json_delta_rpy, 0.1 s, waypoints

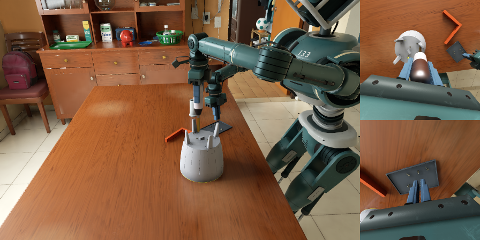R 378 -216 55, -9 13 -99, -83 -55 0, 6. L 503 69 299, -1 0 -100, -38 -93 0, 36. Base. Camera 595 1004 716, -2 -88 -48, -100 3 -3

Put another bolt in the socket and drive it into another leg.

{"right": {"position": {"x": 0.3, "y": 0.3, "z": -13.6}, "rotation": {"roll": -0.1, "pitch": -0.1, "yaw": 0.1}, "grip": 0.07}, "left": {"position": {"x": -0.2, "y": 0.0, "z": 1.9}, "rotation": {"roll": -0.1, "pitch": -0.1, "yaw": 0.3}, "grip": 0.00}, "base": {"forward": 0.0, "left": -0.1, "turn_left": 0.0}}
